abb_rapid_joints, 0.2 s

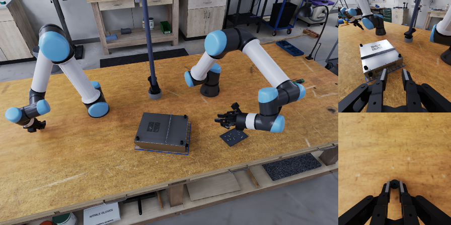R joints -79 12 135 141 119 103, 150 -785 28, -50 0 -87, 0 100 0, 17. L joints -9 32 74 44 62 13, 552 251 224, -70 -59 -40, -64 77 0, 32. Camera 1235 -184 999, -71 17 -69, 25 97 -2
T_ROB_R: MoveAbsJ [-78.6,12.3,135.4,141.1,119.3,103.0], vmax, fine, tool0;
T_ROB_R: g_MoveTo 17.2;
T_ROB_L: MoveAbsJ [-9.5,32.4,74.3,43.9,62.0,13.1], vmax, fine, tool0;
T_ROB_L: g_MoveTo 32.1;

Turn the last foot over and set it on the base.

T_ROB_R: MoveAbsJ [-78.6,12.3,135.4,141.2,119.3,103.0], vmax, fine, tool0;
T_ROB_R: g_MoveTo 11.9;
T_ROB_L: MoveAbsJ [-14.0,31.6,73.8,41.0,65.9,11.3], vmax, fine, tool0;
